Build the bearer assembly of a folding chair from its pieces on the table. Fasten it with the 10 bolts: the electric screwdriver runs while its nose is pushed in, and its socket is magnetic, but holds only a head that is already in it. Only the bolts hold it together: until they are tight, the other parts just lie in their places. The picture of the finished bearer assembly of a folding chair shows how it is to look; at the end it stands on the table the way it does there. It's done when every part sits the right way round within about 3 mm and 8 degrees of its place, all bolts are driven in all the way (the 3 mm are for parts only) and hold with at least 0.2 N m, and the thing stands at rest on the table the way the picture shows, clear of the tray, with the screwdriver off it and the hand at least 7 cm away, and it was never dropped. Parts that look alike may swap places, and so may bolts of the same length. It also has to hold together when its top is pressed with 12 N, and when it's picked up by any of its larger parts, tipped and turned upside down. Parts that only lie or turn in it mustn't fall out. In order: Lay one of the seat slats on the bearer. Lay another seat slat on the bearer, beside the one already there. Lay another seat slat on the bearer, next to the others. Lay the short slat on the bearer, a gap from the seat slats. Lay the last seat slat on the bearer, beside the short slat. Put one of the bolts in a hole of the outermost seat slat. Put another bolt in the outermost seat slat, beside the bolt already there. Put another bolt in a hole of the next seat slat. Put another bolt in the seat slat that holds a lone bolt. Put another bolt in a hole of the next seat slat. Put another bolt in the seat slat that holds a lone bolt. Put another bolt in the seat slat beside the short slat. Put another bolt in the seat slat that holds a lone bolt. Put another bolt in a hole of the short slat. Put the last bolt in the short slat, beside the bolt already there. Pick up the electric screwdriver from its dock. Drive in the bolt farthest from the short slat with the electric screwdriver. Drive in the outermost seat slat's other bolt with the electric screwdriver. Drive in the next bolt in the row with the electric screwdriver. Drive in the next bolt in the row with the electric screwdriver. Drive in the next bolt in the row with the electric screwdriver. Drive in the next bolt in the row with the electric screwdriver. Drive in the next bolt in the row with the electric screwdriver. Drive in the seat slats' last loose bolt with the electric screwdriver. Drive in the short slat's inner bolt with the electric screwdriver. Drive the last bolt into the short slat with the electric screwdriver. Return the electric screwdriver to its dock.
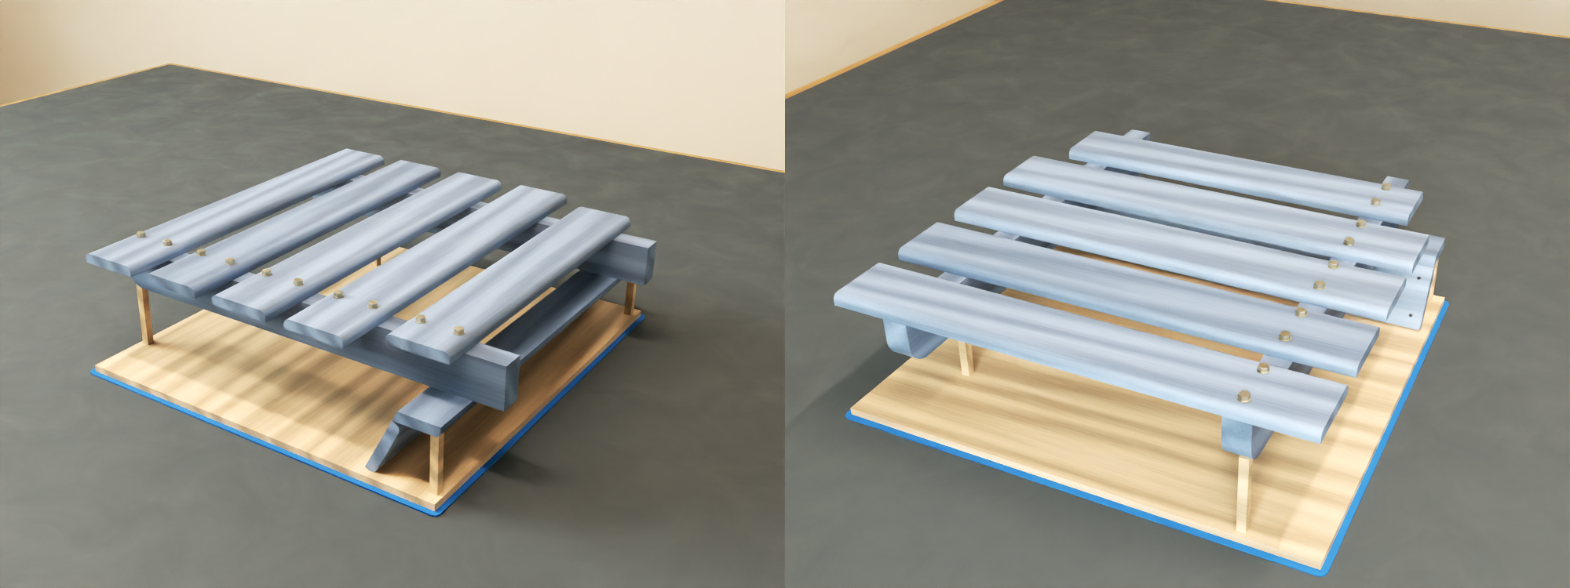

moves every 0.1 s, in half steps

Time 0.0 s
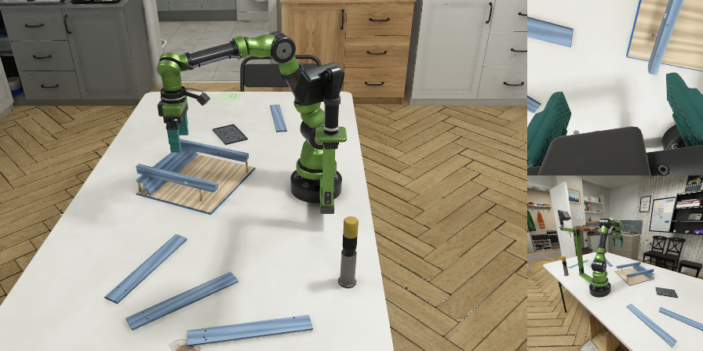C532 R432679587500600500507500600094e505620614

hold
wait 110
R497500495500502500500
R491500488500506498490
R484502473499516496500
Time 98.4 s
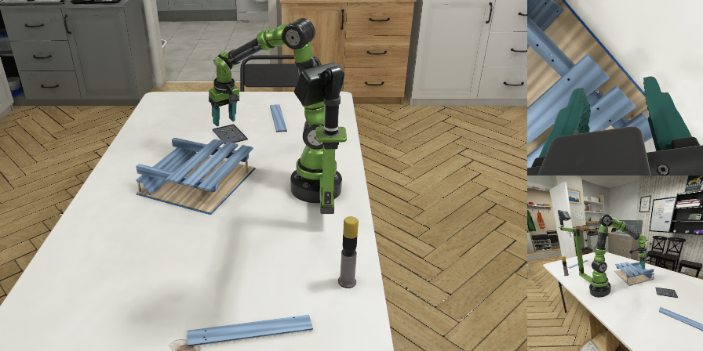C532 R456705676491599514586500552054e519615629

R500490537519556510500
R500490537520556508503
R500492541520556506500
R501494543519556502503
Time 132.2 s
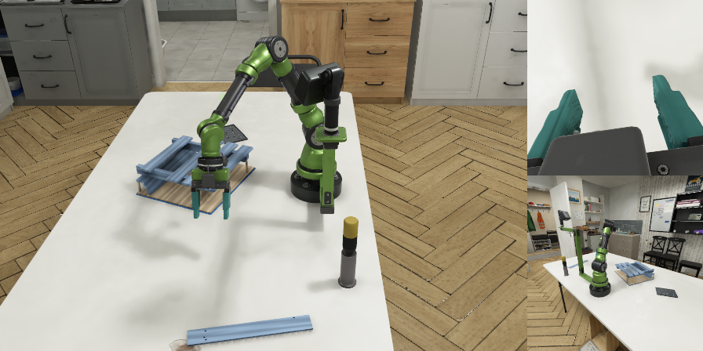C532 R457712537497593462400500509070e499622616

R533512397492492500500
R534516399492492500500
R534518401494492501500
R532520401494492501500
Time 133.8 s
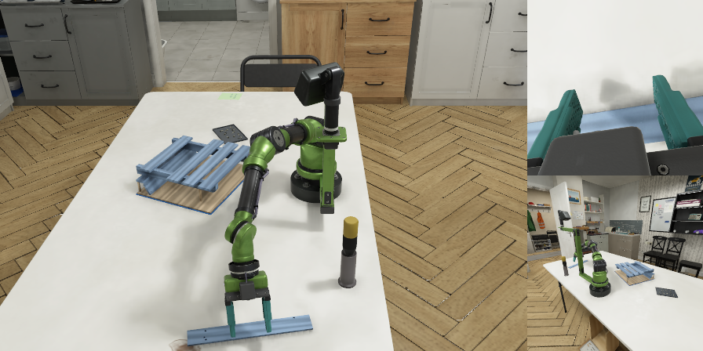C532 R484736459507588454401500485070e495667561

R506526480
R500514492
hold
hold
hold
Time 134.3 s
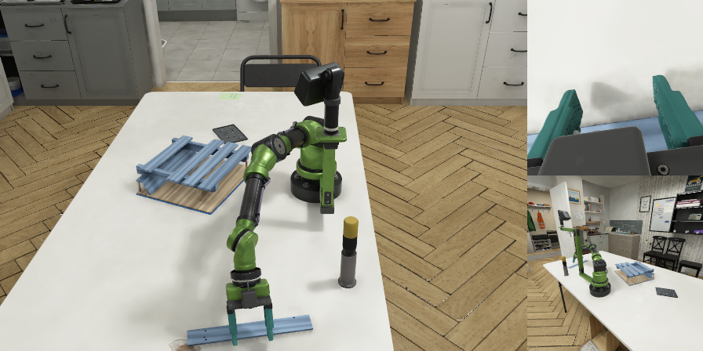C532 R484739457507588453401500485070e496672558

hold
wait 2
R500504500e494508501
R500510500
R500516502
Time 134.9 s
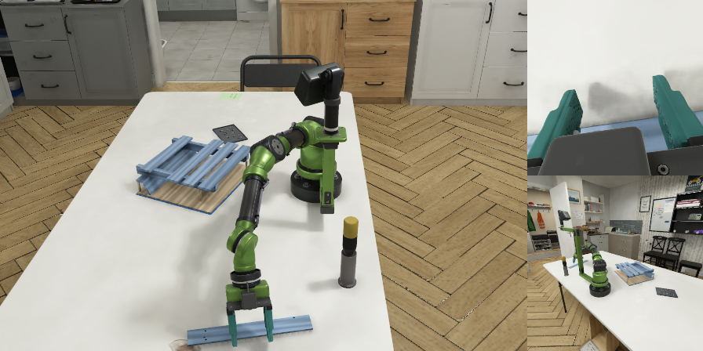C532 R484740457507588453401500485070e495673559

R501516504
R497514507
R496510511
R497506515
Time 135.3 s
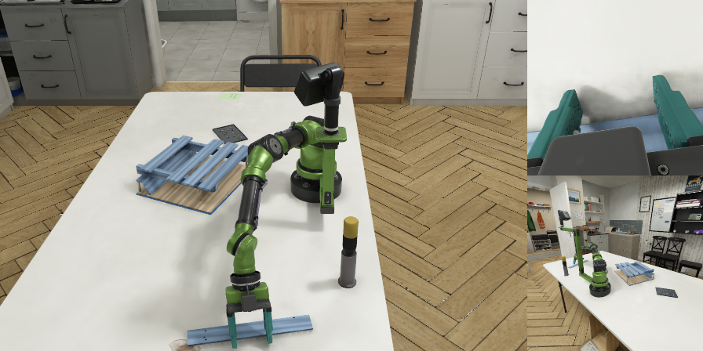C532 R484743459507588453401500485070e493673560

R498502519e481484516
R495500524
R494500530
R496502538
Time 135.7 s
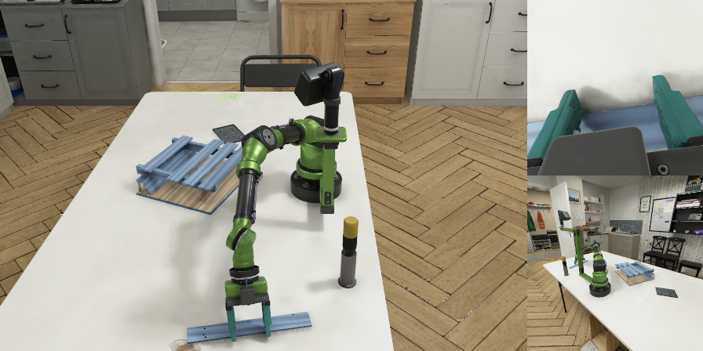C532 R483743465507588453401500485070e489668564

R497504542
R494504540
R493502536
R495502534
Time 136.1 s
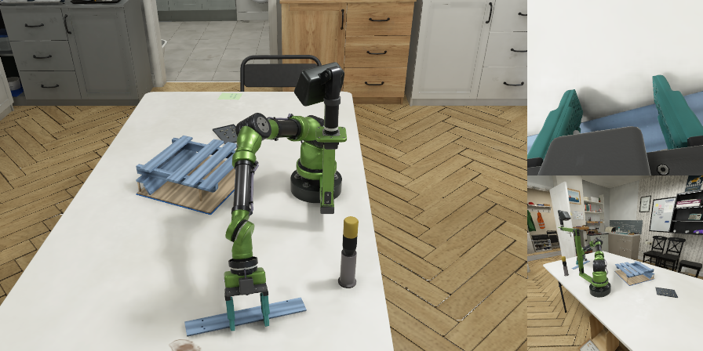C532 R482743472507588453401500485070e486662570

R496502528502500500500
R497500517
R498502511
R499502504
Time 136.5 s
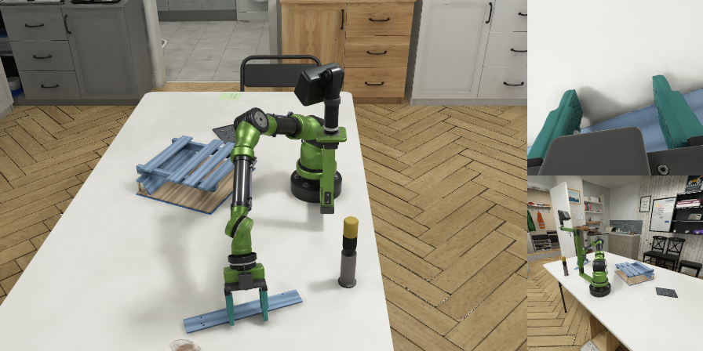C532 R481743476507588453401500485070e484659573

hold
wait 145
R500496498
R500490498502498500500
R500480498506492501500
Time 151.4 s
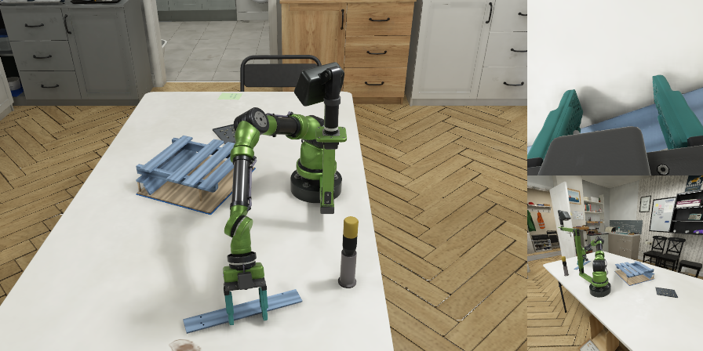C532 R481742476507588454401500484070e484659573

R496474503513486503503
R490472510520476506500
R483476518526466507496
R483482524528458508500
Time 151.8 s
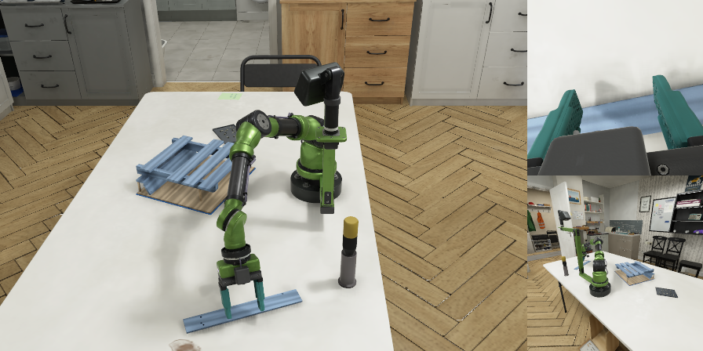C532 R479737478511594468405500467073e486661570

R481490526527456513492
R477496527526454515500
R477500525524450515500
R476504521520448516500
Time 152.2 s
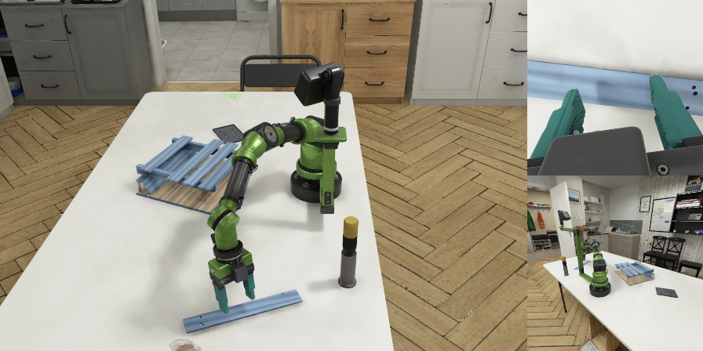C532 R475735483509599488419500441065e491667563

R475506518516448517500
R474506514514450516500
R473504510512448516503
R475504505510446516500e505512493
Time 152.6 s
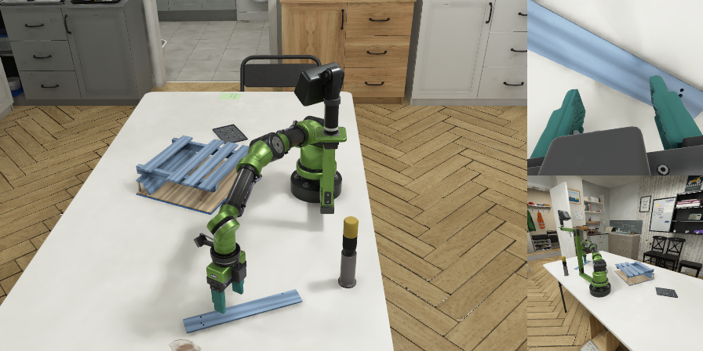C532 R469736487497600501452500412065e495671559

R476502501508448517500
R476500495506448517494
R475496489504446518500
R475494481500446518500e495498503
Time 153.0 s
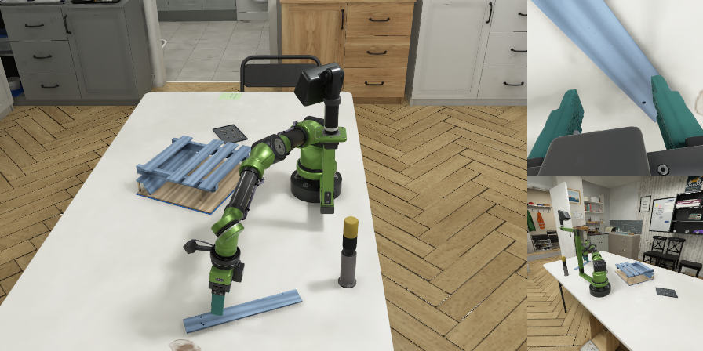C532 R464736486484599502490500401068e496672558

R479492476500448518504
R482490473499454516500
R484490475497460513500
R488492480496472509500
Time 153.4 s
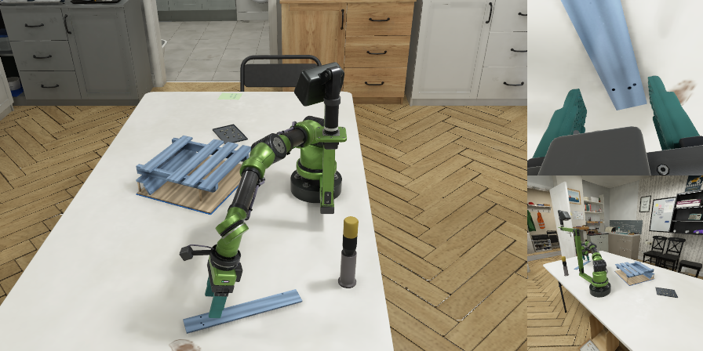C532 R459734480473596493525500403062e495671559

R491496488497482507500
hold
hold
hold
hold
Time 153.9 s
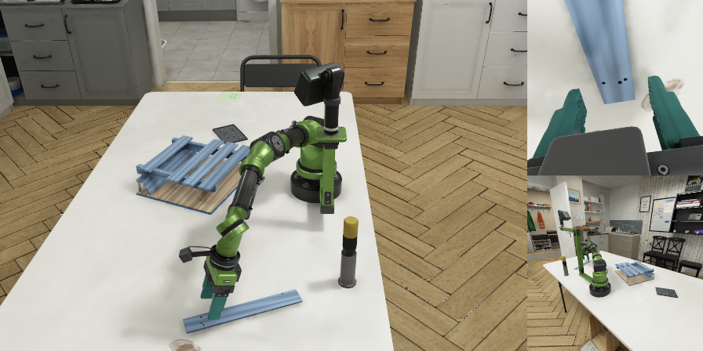C532 R458734479471595490533500405062e495671559

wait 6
R500500500500500500503
R502506500
R507514503500500500496
R509524506
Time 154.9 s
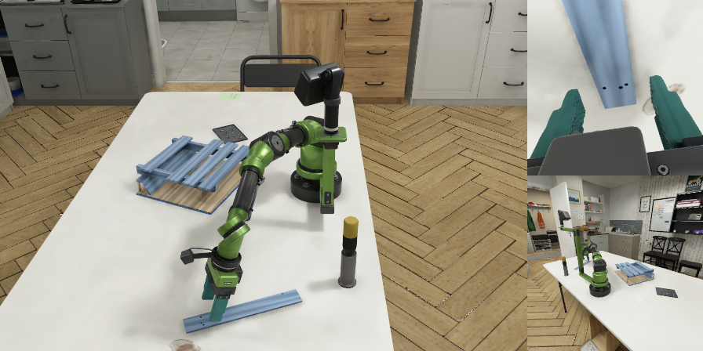C532 R459735479471595490532500405065e495671560

R511528506
R511532506
R511530504
R507524503
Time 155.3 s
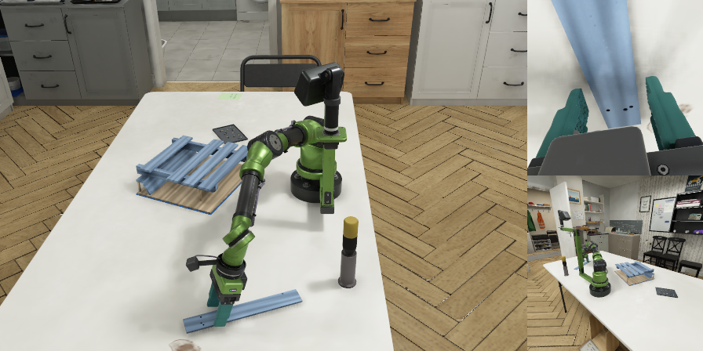C532 R461742480471595490532500405058e493671560

R502516502
R500510500
R500504500
hold
hold
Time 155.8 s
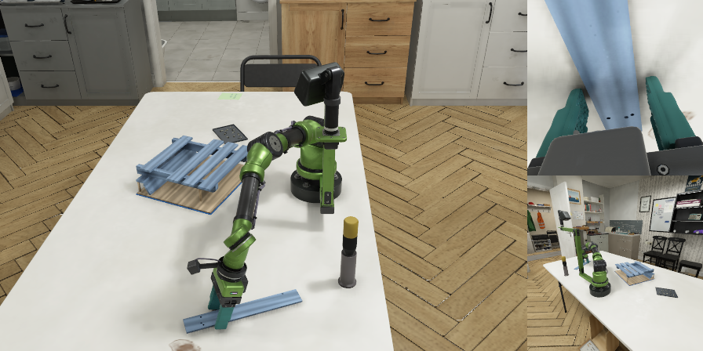C532 R462744480471595490533500405058e493671560

R500500500500500500460
R500500500500500500460
R500500500500500500460
hold
R500500500500500500460
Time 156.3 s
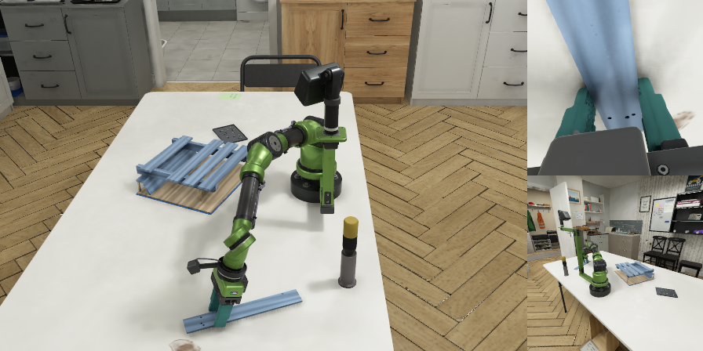C532 R462744480471595490532500405043e493671560

R500500500500500500490
R500500500500500500490
R500500500500500500490
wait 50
R500498500
R498490502
R498480509500502500500
R492468522500504500500
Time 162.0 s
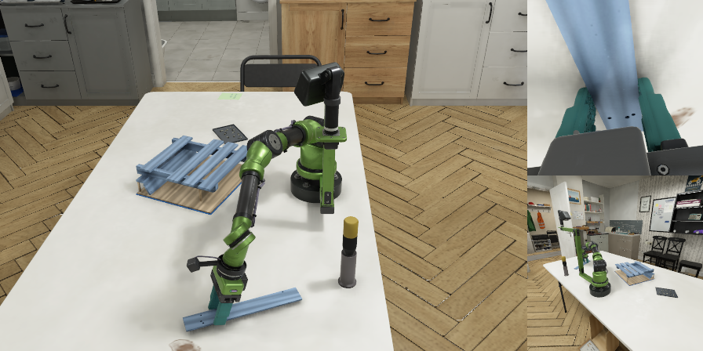C532 R461743481471595490532500405043e493670561

R485458538500508500500
R481454555500512500500e473444547
R480454570502516498500
R474458579502516498500
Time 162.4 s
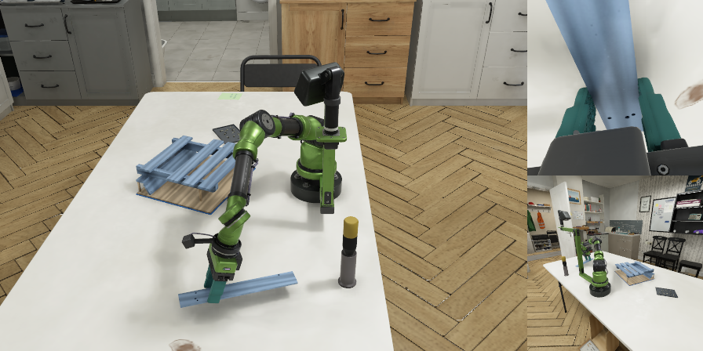C532 R458733492470595492524500403043e488658571

R471462586500518500500
R472468590500518500500
R474472591502518500500
R474476589502518498500
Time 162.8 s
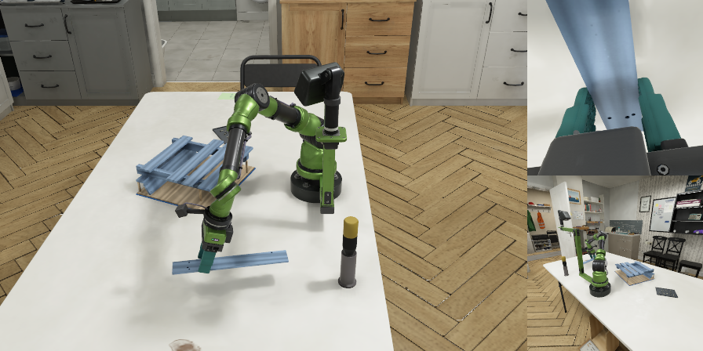C532 R452726511469595496511500401043e485644585

R472480590502518498500
R472480592502518500500
R473480594502518500500e505464562
R472480592500520500500
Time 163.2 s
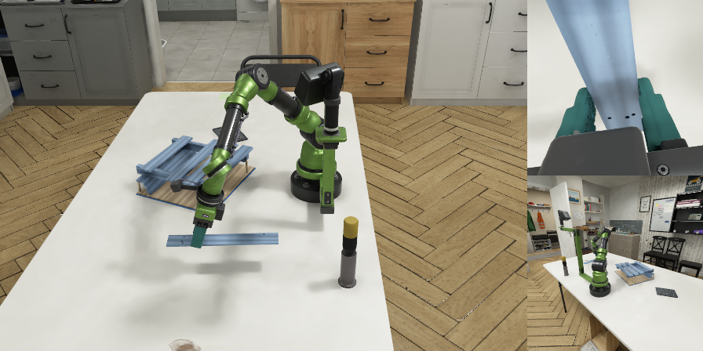C532 R446722528469595500500500400043e486635598

R470482590500518500500
R470484590502518500500
R472486592502518498500
R474484591500518498500
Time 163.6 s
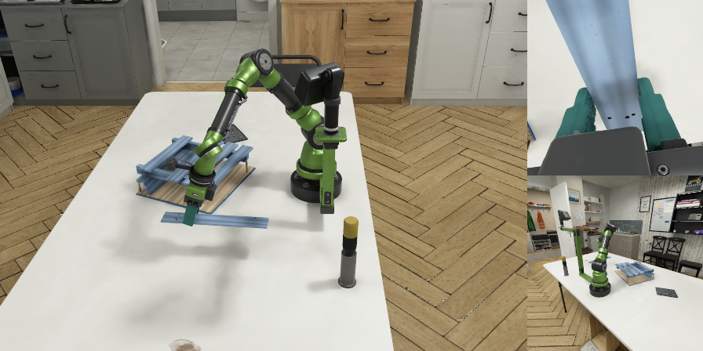C532 R439718551470595505484500401043e489629610

R472484592500518500500
R472488592502518500500
R473490594502518500500
R472490592500518500500
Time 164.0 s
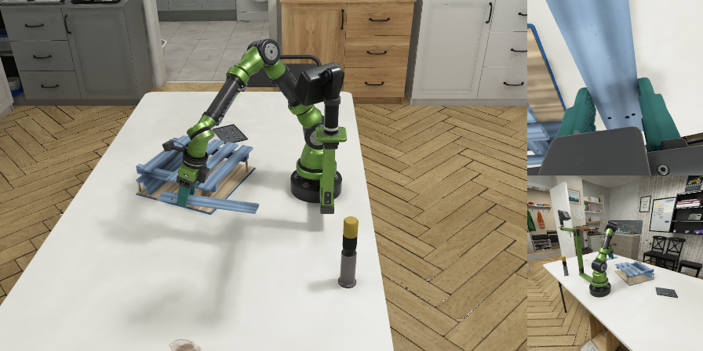C532 R433715571471595509471500404043e494625619

R472492590500518500500
R472492590500518500500
R470492592500518500500e509496533
R471494594502518500500
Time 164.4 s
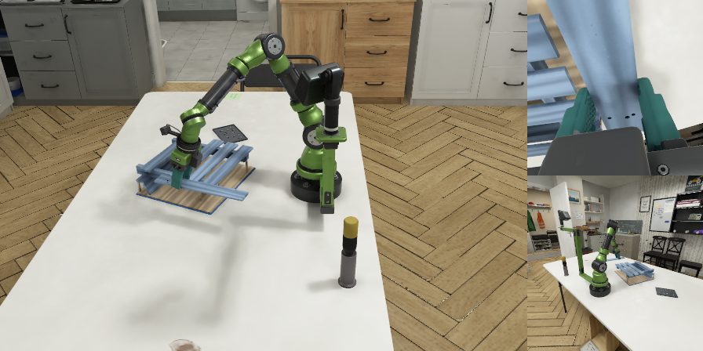C532 R427713590472595512459500409043e497623626

R472496592502518500500
R472498592500518500500
R472504590500518500500
R473514585500518500500
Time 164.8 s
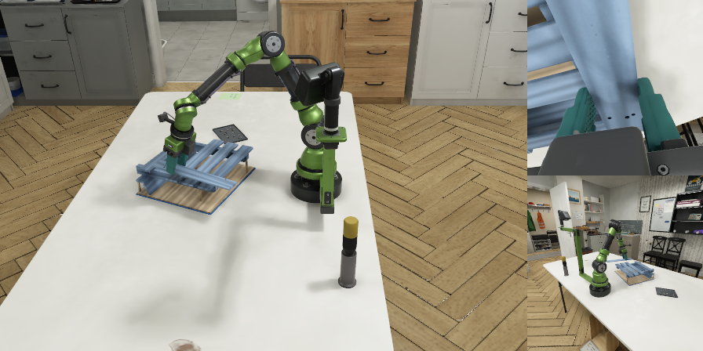C532 R421713608474595516448500415043e498623632

R478522578500516500500
R481526565500512500500
R485528546500508500500
R491526526
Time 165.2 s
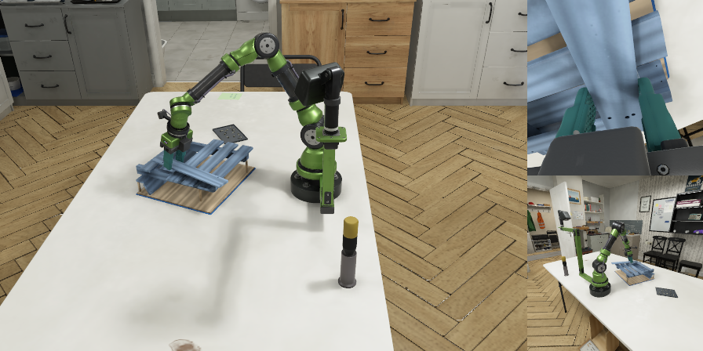C532 R417718623476595518439500421043e494625636

R495520513
R499512504
R500504500
R500500498500500500500
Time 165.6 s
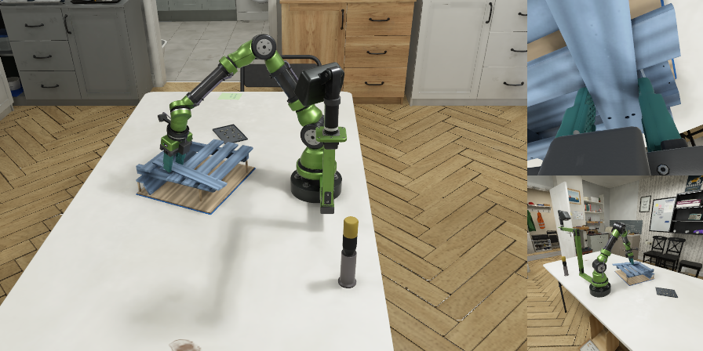C532 R416721626476595519438500421043e493626637

hold
R500500500
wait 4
R500500500500502500514
R500500500500502500507
R500500500500500500500
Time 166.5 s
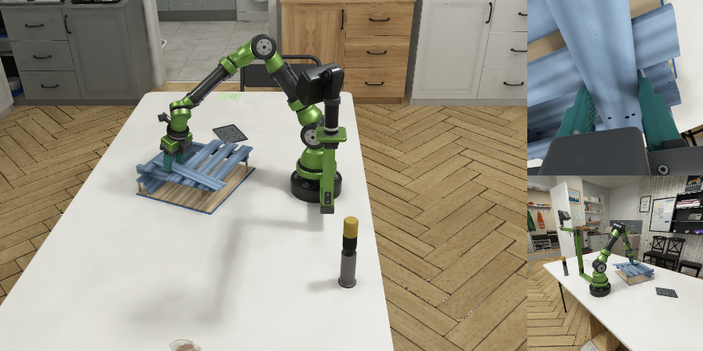C532 R416721626476595519438500422043e492626636

hold
hold
hold
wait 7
R500498500
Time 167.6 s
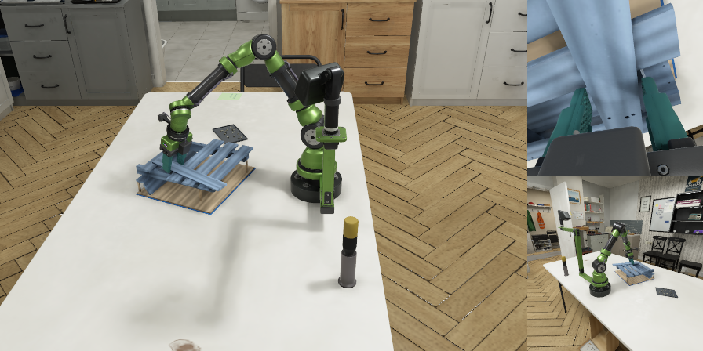C532 R416721626476595519438500421050e492626636

R500492500500500500497
R505482495501506504507
R514474489502512512504
R526470480505522522500
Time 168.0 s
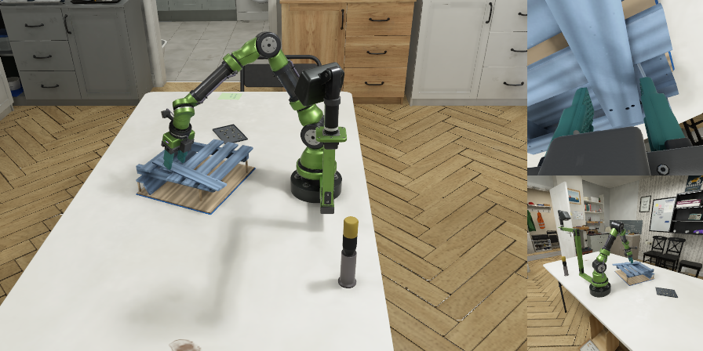C532 R417718625473594521435498424047e496624634

R539468469507532531505
R549472461506540540500
R558476457505542544500
R563480452502542549490
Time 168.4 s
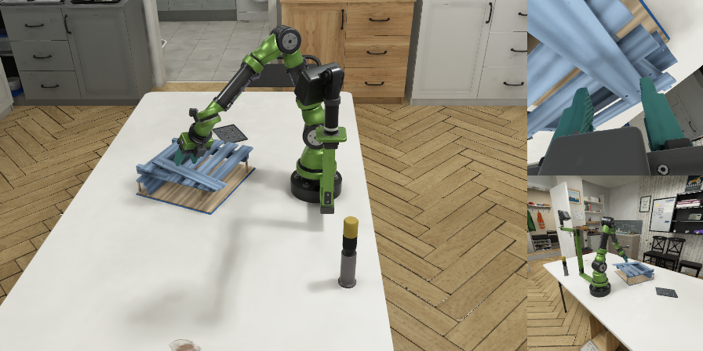C532 R429711616453580536419477446047e509618624

R567482447499542553500
R568486443497540556500
R570490442494536557500
R570496446492532559497
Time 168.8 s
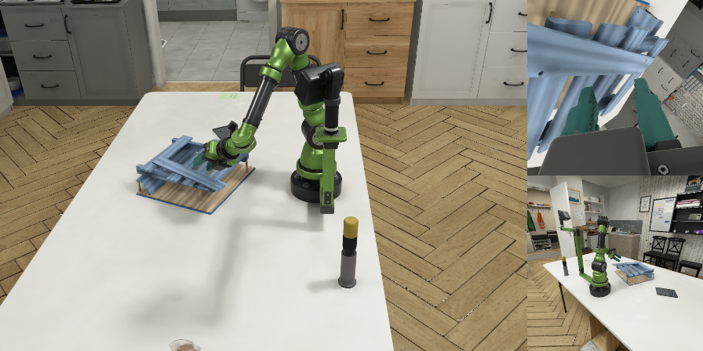C532 R444708604436558550424442470034e514616617

R569500449490530561500
R563506450487526564500
R556514455485522564500
R547522463485518564496
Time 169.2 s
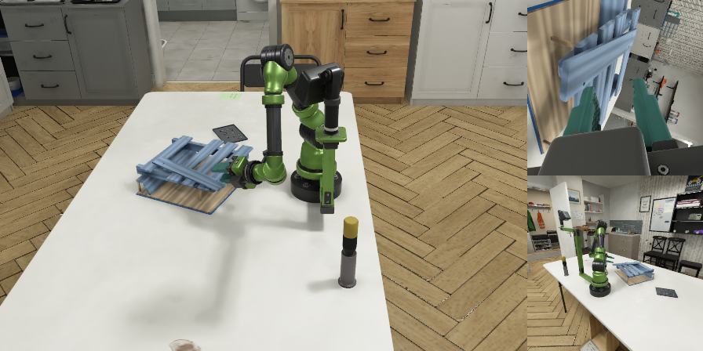C532 R456710595425533557451414486034e503624601

R539530471487514564500
R528536480488510558500
R519540486488506548500
R511536494491504535500
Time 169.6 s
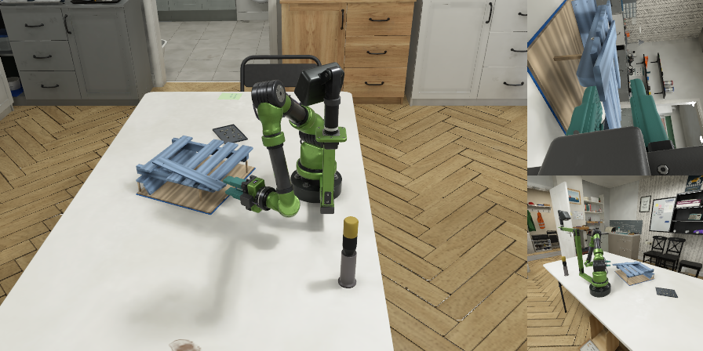C532 R463718589421504561494400499030e497640578

R504530499496502519500
R500518502497500507500
R498508500
R498502500500500500500
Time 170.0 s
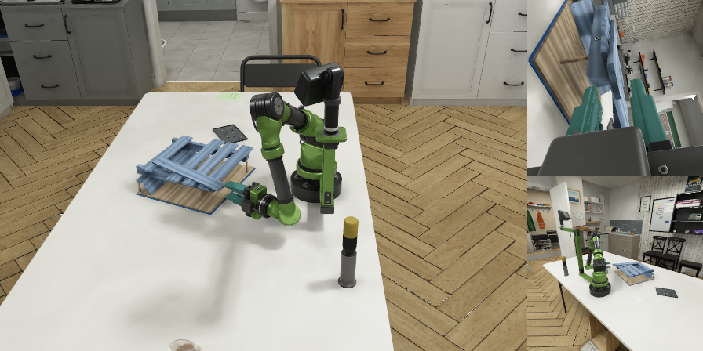C532 R463722589421500561500400501030e495647573

R500500500
hold
hold
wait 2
R496500503
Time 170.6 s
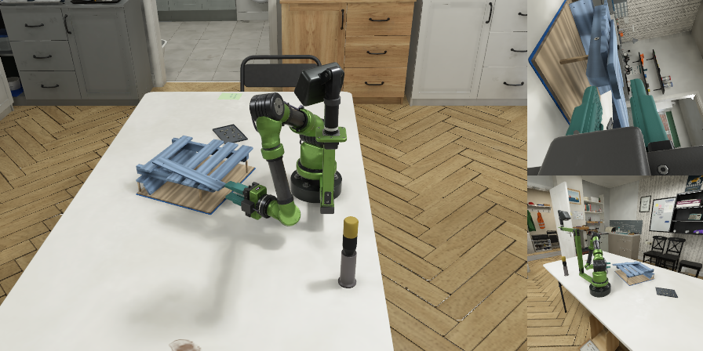C532 R463721589421500561500400500030e495647572

R491500506
R484500512
R479500517
R475500518
